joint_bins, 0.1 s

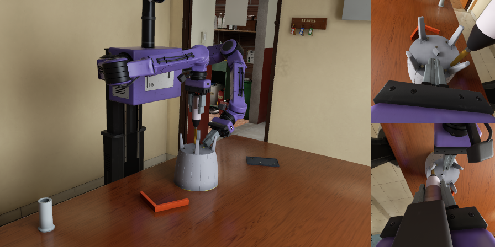R joints 95 42 97 115 55 121 121, 427 -111 290, 1 -1 -100, 100 2 1, 35. L joints 110 6 37 86 45 -40 70, 480 -102 160, -14 -81 -57, -99 17 0, 2. Torso joints 772. Base. Camera 1288 -1297 619, -59 77 -26, 79 62 4

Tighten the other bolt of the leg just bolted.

128 128 128 128 128 128 128 67 128 128 128 128 128 128 128 16 128 128 128 128
